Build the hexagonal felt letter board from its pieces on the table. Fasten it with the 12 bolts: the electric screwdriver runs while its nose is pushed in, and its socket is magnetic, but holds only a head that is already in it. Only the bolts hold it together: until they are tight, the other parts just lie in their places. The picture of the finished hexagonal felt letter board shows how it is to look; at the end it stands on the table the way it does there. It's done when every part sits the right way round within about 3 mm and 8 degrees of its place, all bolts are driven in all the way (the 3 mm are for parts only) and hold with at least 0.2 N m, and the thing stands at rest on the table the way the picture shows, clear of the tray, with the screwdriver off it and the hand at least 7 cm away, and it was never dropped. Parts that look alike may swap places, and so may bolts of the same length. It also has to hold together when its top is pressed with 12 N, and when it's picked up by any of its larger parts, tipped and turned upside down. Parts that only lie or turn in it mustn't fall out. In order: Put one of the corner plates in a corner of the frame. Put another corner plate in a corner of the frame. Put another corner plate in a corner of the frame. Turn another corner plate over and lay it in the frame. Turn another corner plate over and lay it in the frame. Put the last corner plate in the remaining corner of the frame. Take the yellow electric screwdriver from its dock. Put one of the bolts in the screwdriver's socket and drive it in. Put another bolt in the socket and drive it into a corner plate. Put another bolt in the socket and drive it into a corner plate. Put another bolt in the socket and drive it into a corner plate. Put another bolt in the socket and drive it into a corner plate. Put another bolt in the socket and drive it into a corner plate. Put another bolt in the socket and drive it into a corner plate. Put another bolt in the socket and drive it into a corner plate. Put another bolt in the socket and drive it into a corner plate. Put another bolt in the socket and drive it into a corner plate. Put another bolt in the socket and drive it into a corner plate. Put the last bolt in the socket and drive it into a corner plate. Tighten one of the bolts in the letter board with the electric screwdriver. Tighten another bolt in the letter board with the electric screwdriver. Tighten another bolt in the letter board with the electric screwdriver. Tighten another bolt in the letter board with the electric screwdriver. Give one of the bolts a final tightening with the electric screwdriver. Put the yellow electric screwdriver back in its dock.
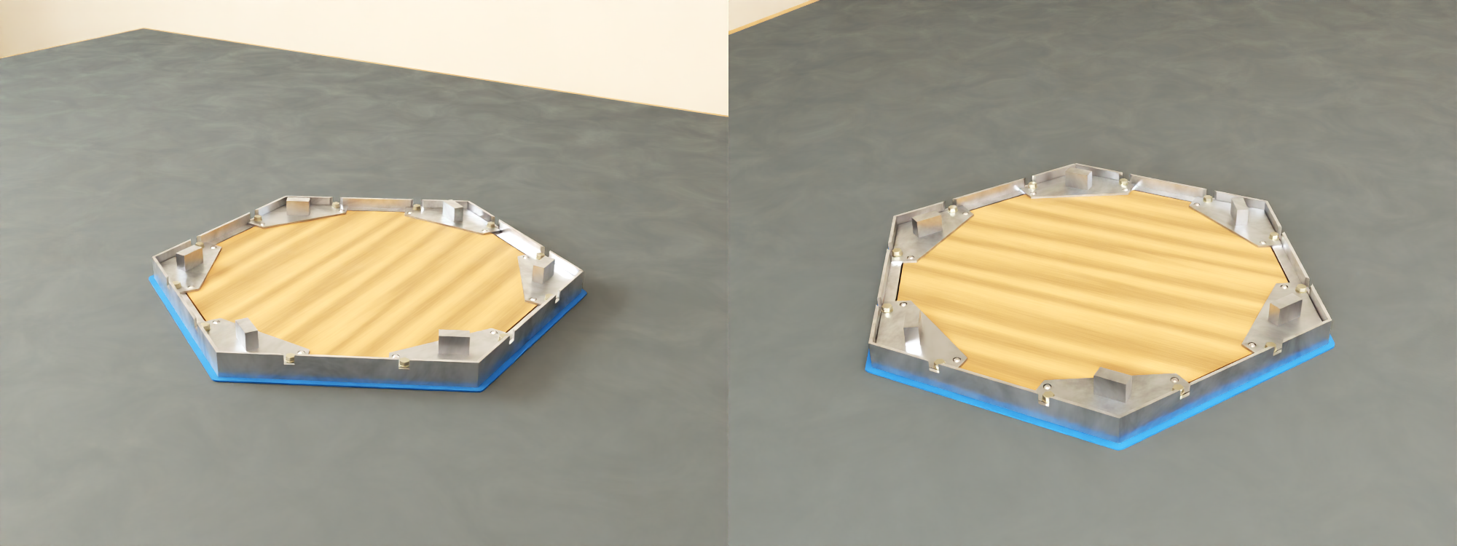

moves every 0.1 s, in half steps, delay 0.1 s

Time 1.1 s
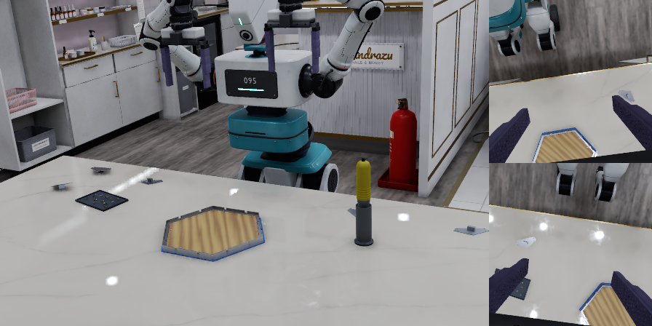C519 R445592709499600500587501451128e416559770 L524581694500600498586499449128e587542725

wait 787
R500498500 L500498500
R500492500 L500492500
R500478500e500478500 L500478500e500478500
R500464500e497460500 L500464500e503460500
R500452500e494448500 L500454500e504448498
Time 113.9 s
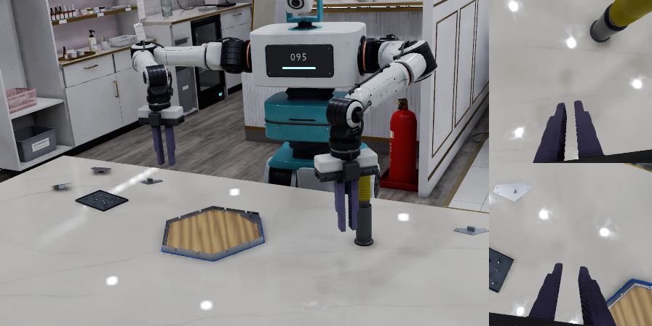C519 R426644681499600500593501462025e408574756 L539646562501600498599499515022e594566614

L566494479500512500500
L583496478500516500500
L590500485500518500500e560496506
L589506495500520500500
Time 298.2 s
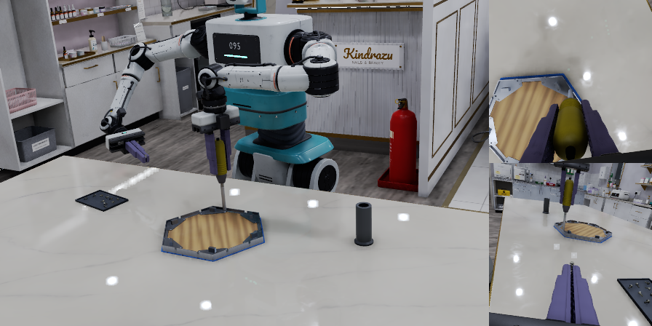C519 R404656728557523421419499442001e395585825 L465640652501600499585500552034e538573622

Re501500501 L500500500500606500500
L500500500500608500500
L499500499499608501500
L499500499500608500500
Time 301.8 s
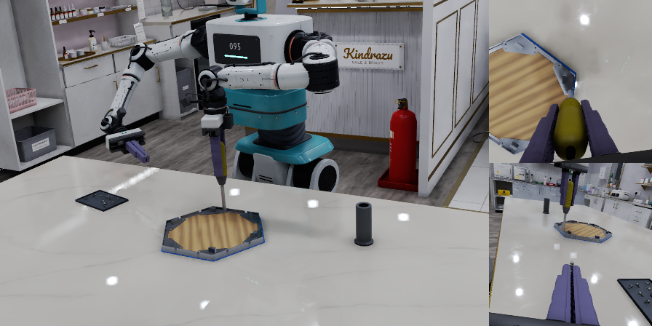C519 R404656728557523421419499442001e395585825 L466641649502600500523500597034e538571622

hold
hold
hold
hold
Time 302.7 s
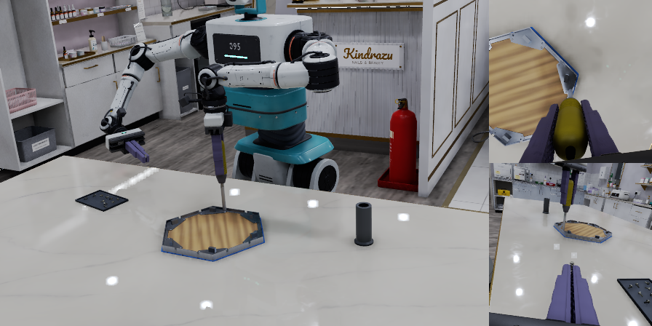C519 R404656728557523421419499442001e395585825 L467640648502600500502500600034e538570622

L499500499501396501500
L497500500501392501500e500498500
L497500500500392500500
L499500501499392501500
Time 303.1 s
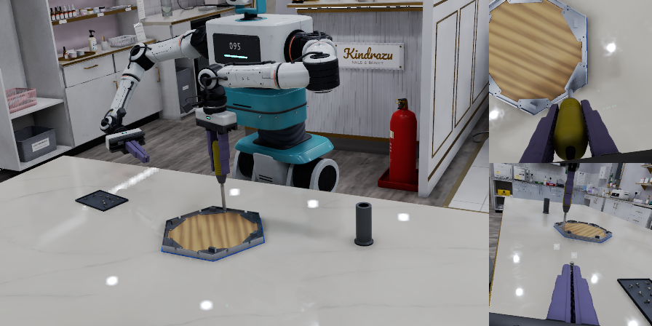C519 R404656728557523421419499442001e395585825 L470640647501600501431500572034e538570622

L500500500500392503500
L499500499500392503500e506500500
L499500499501390501500
L499500499501390501500
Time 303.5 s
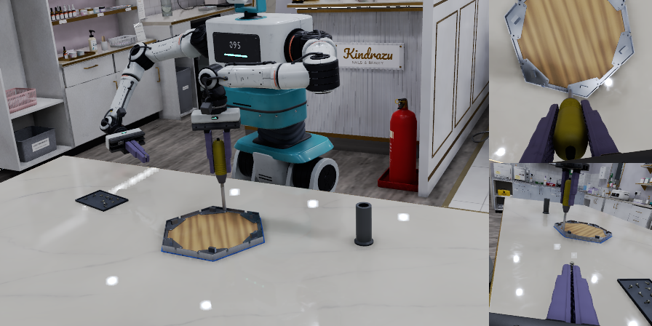C519 R404656728557523421419499441001e395584825 L473640649500600501400500499034e538571622

L499500499500392503500e503502500
L497502500499392501500
L497500500499392501500
L499502499500392503500e503500500
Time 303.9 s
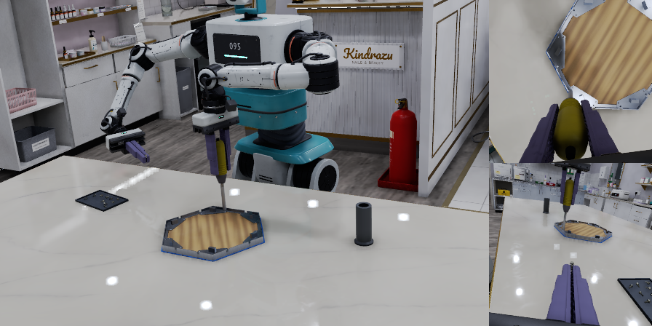C519 R404656728557523421419499442001e395585825 L473640652499600500433500426034e538571622

L500502500500392503500
L500502500499392501500
L499502499499392501500
L499502499500390503500e503500500
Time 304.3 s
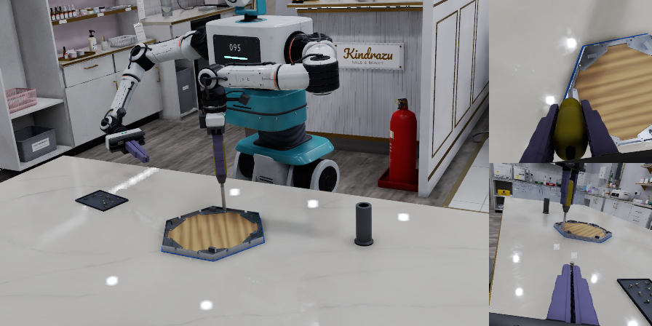C519 R404656728557523421419499442001e395585826 L471640655499600499509499400034e538572622

Re498496496 L499502499499390501500
L499500499499392501500
L499500499499392501500
R500502500 L500500500499392501500
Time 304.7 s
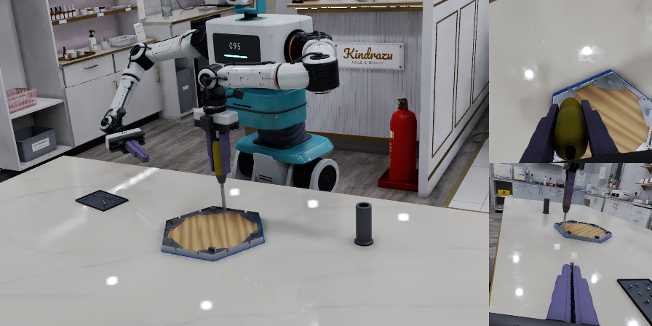C519 R404656728557523421419499441001e395585825 L468640656500600499579499439034e538571622

L500500500499392501500
L499500499499392501500
L499500499500392500500
L497502500500392500500
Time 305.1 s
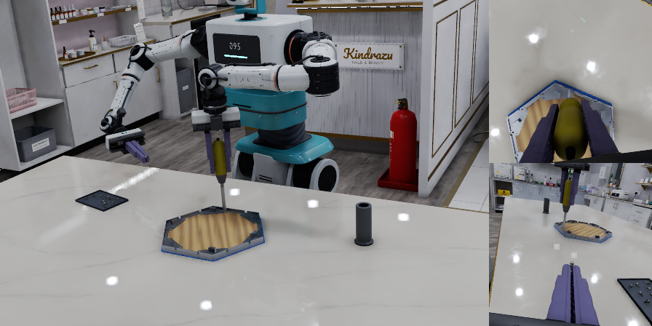C519 R404656728557523421419499442001e395585825 L465640653501600499599499516034e538573622

L499502501499408501500e500500500
L500502500499430501500
L500502500500458503500
hold
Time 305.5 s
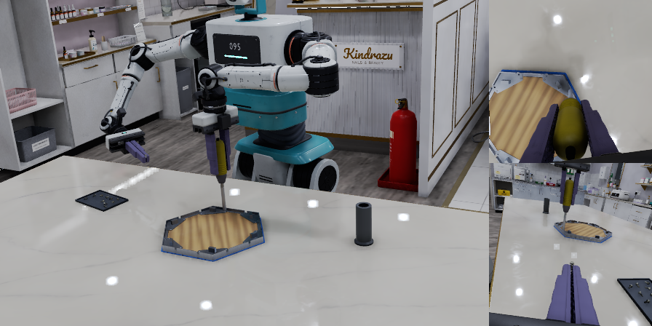C519 R404656728557523421419499442001e395585825 L465640651502600499571500571034e538573622

L499502501500498500500
hold
hold
hold
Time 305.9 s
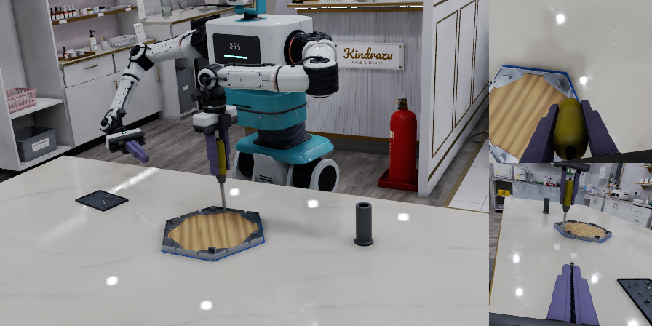C519 R404656728557523421419499442001e395585825 L465640651502600499569500573034e538573622

L500498500
L500496500
L500494500
L500490500
L499488499
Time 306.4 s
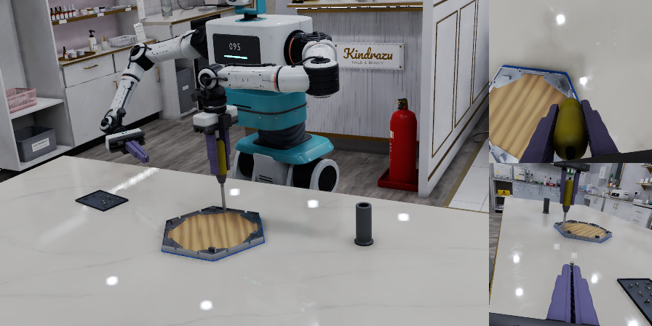C519 R404656728557523421419500442001e395585825 L465640651501600499569500573034e538573622

L499488499
L500490500
L500492500
hold
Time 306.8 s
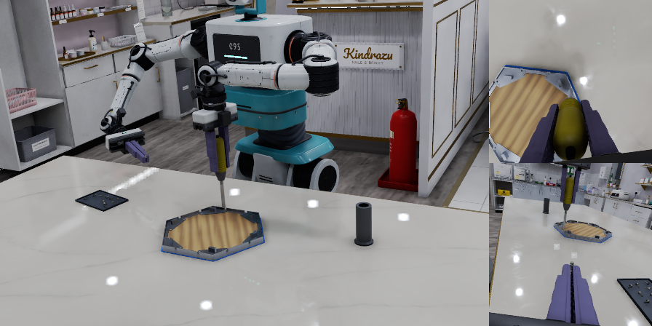C519 R404656728557523421419499442001e395585825 L465638651501600499569500573034e538572622

hold
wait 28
R503500497 L500490500
R507500493 L499482501500502500500
R509502487 L492470512500506500500
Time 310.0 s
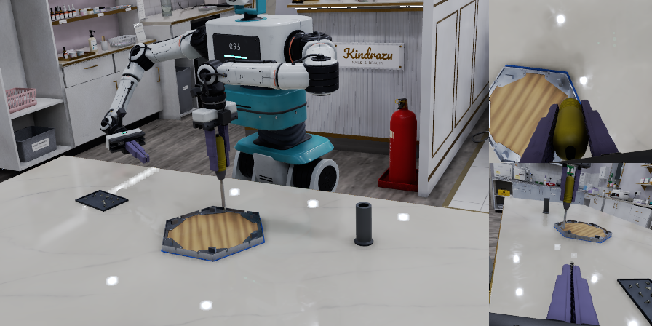C519 R404656728557523421419499442001e395585825 L465637650501600499569500573034e538572622

R512502484 L483458522500512500500
R517502478 L465460535500516500500
R523504472 L450470549500520500500e430480512
R524506468 L440476562500522500500
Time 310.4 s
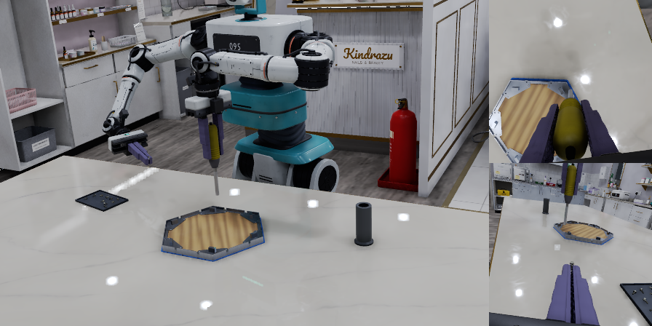C519 R408657723557523421419499441001e394586824 L459629657502600499576499565034e532569623

R524506465 L436478566500524500500
R525506464 L436478566500524500500
R527506462 L435476565501526501500
R527506465 L438478565500526503500
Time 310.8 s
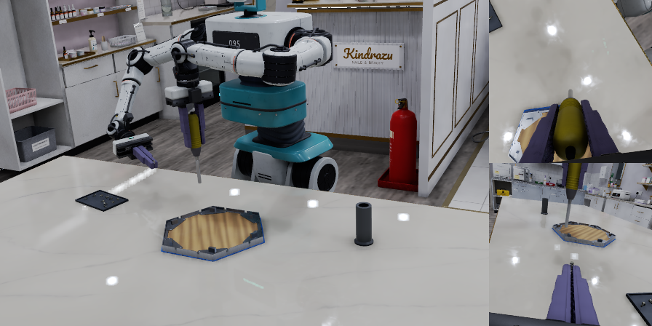C519 R413658715557523421419499441001e393588820 L445625672502600499586499551034e513566628

R524506468 L439478566500526503500e428482546
R521504471 L438478568500526500500
R516502477 L436480566500524500500
R511500483 L438480565500524503500
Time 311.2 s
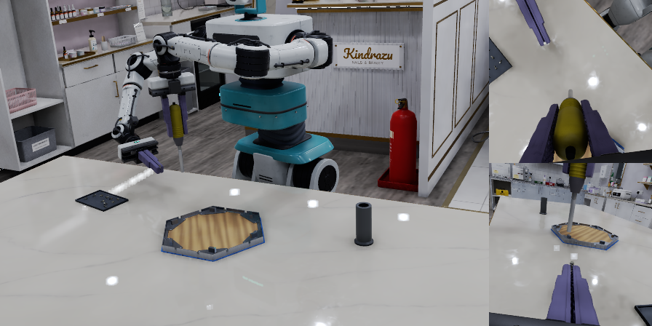C519 R418659708557523421419500442001e392592817 L432621688502600498595498532034e496563639

R509502487 L439484563500522503500
R507502493 L444492558501518501500
L451502550501516501500
L466508534500512503500
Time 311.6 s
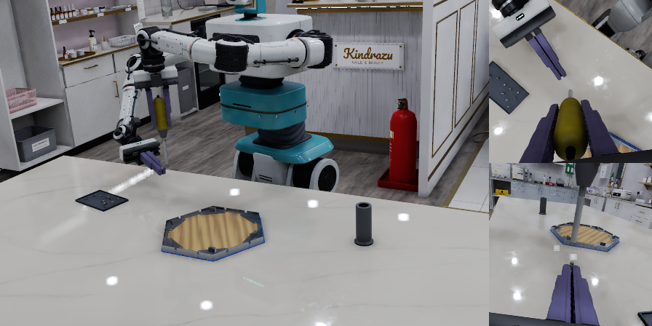C519 R420660706557523421419500442001e392593816 L420618702502600499598498517034e483561653

L481508521
L491504510
L497500503500500500500e499494504
hold
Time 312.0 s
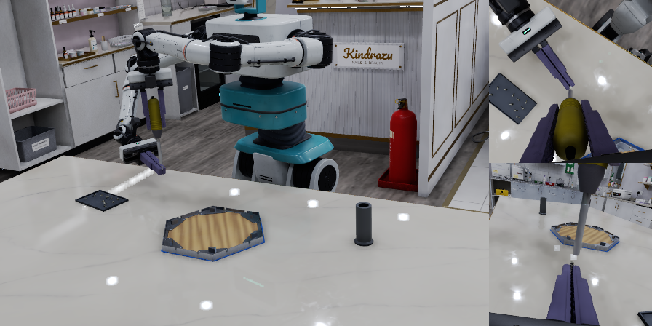C519 R420660706557523421419499442001e392593816 L416620706501600498599499513034e479562659

hold
L500498500
hold
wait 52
L499502501
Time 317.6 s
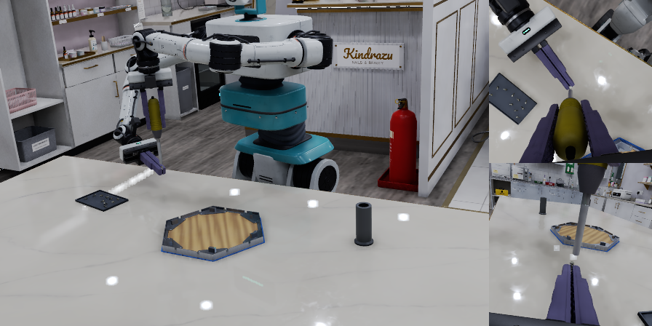C519 R420660706557523421419499442001e392594816 L416620706501600498599499513034e479561659

L499504504
L500506506
R500498500 L503508506
L502508504
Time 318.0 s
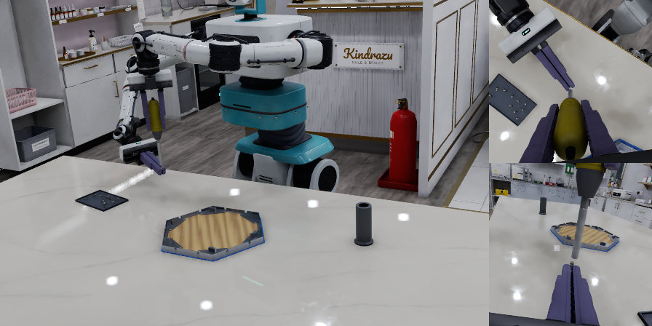C519 R420660706557523421419500442001e392594816 L416621707501600498599499513034e478562659

L501508501
L500510500
L500510500
L500510500
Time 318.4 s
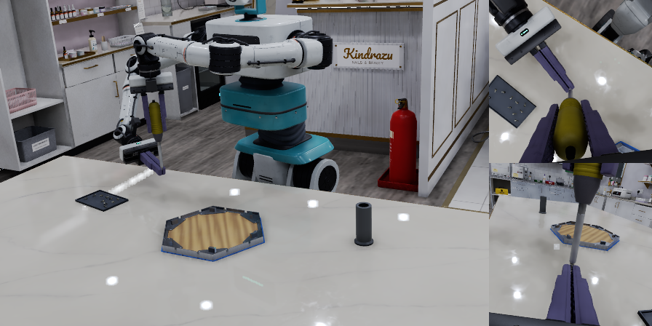C519 R420660706557524421419500442001e392594816 L416623707501600499599499513034e478563659

R501494499499500499500 L501510501
L501508501
L501508501
hold
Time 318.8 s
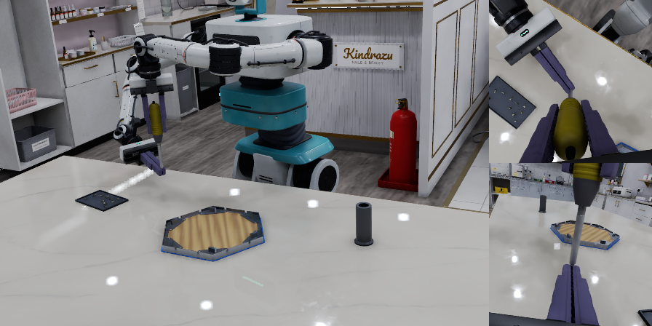C519 R420660706556525421419500442001e392594816 L416624708501600498599500513034e478564659

hold
L501502499
L501496499
L501492499
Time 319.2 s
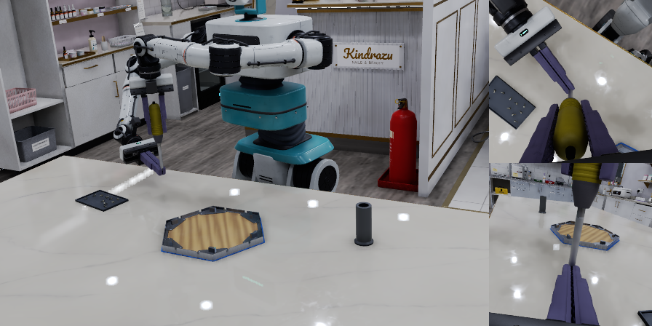C519 R420660706556524421419500442001e392593816 L416624707501600499599499513034e478564659

L500494500
L500496500
R499502501
hold
hold
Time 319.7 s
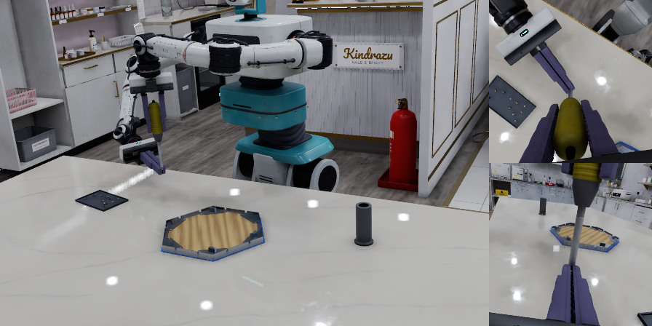C519 R420659706557523421419500442001e392594816 L416623707501600498599499513034e478563659

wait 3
R499502501500500500515
R499502501500500500507
R500502500
hold
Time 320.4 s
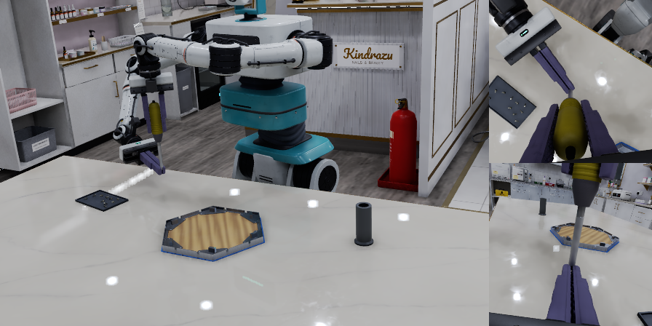C519 R420659706557523421419500442005e392594816 L416623707501600499599500513034e478563659

hold
hold
hold
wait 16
R497500503 L500494500
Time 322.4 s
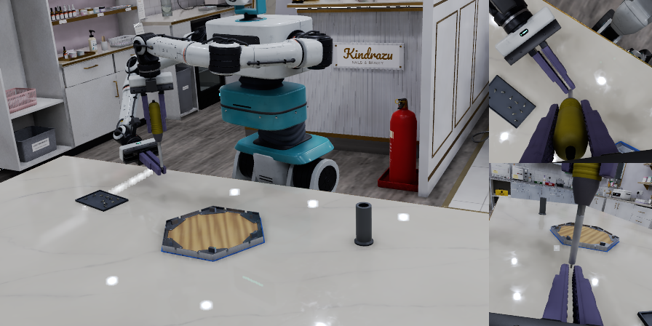C519 R420660706557523421419500442007e392594816 L416623707501600498599499513034e478563659

R492500512 L500486500
R485502522502500504500 L501480496500498500500
R476504535505498513500 L505480480500494500500
R470500535508494524500e500458521 L511484461500492500500
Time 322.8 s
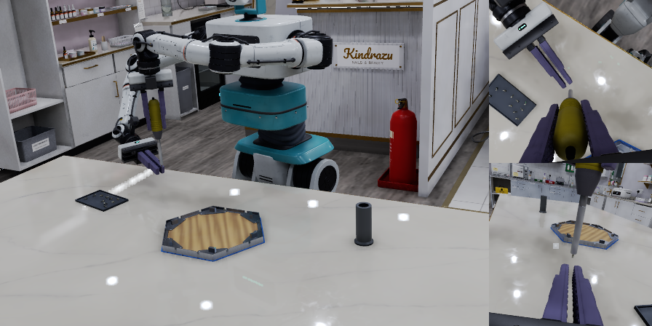C519 R417660709556525421419498441007e392593817 L416621706501600498599499514034e478562659

R464492519513490536500 L516492447500490500500
R457490496516488545500 L519500438500488500500
R451502477519486547500 L524510430500486500500
R449510464519482547500 L525514425500484500500
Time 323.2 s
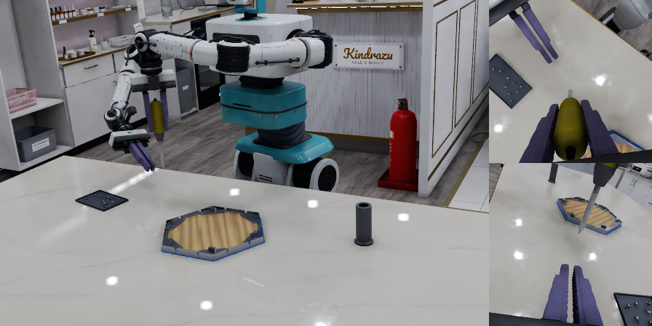C519 R408659712551549429426482435007e392583820 L419620694501600498597500523034e484562652

R449514461519480547500 L525516425500484500500e543504456
R449514467520480546500e473476437 L527514427500484497500
R448514468520478543500 L527512427499484499500
R449512467522476542500 L525514422500484500500
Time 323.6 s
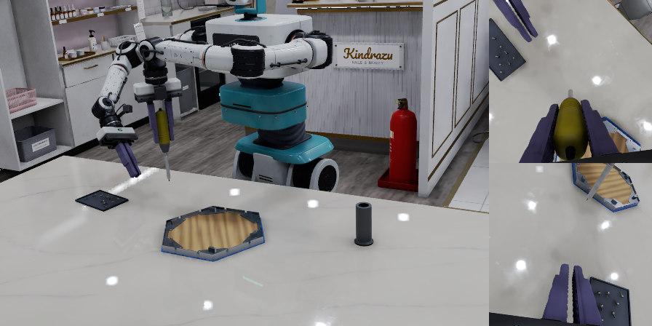C519 R396661704540574445446471421007e386580809 L425623677501600499594499534034e493563641

R449516470524474541500 L525516422500484500500
R446512470526472540500 L522512423500484500500
R446510470527472536500 L521510424499484499500
R446508467528470534500 L519514426499486499500
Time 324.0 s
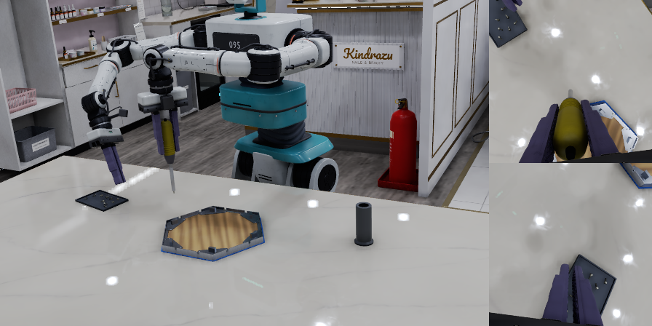C519 R384663697524591468472474407007e382575791 L430627659501600499589499546034e503565634

R446510464528470534500e509478386 L520518431500486500500
R449516467528472531500 L517522443500488500500e530514485
R458524475524476524500e523502404 L515526454499490501500
R468528484521480516500 L511528467500492500500e518518492
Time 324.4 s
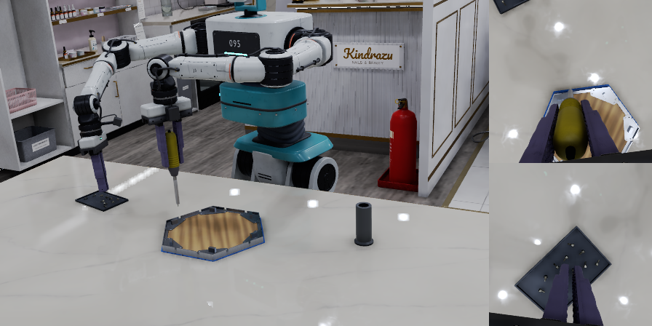C519 R372666690506599492497492400007e383572767 L434632645502600499584499554034e510567629

R480520490512486511500 L503516479
R494518497507494507500 L504516493499498499500
R496506499 L500502497
hold
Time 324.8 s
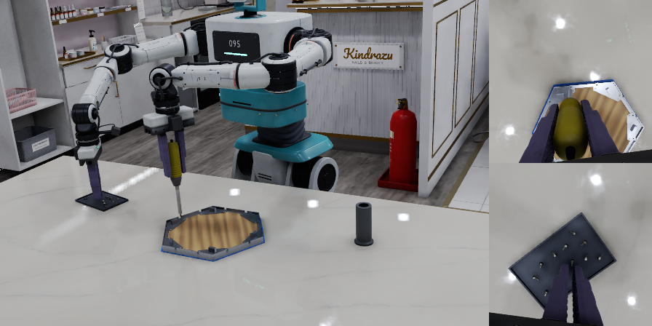C519 R368669688500600501506501400007e387574756 L435636641502600499582499557034e513570628

hold
hold
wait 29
R501508499500498500500 L499502504
R501516499 L498504509
